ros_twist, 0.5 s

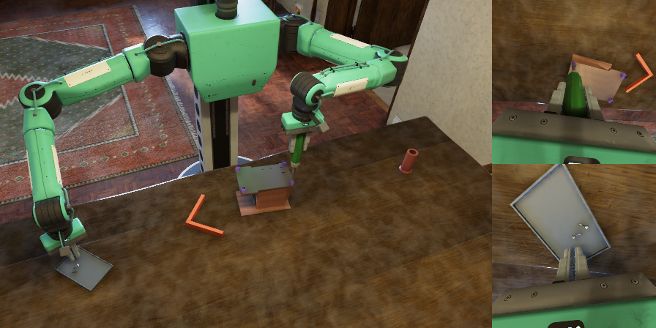R 507 -658 32, 0 0 -100, 30 -95 0, 6. L 544 52 291, -1 0 -100, -9 -100 0, 29. Camera 1303 -425 1096, -65 27 -71, 36 93 2

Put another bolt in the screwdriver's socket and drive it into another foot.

right_twist: {linear: {x: -0.003, y: -0.001, z: -0.031}, angular: {x: 0.00, y: 0.00, z: 0.00}}
right_gripper: {position: 0.008}
left_twist: {linear: {x: 0.000, y: 0.000, z: 0.000}, angular: {x: 0.00, y: 0.00, z: 0.00}}
left_gripper: {position: 0.001}
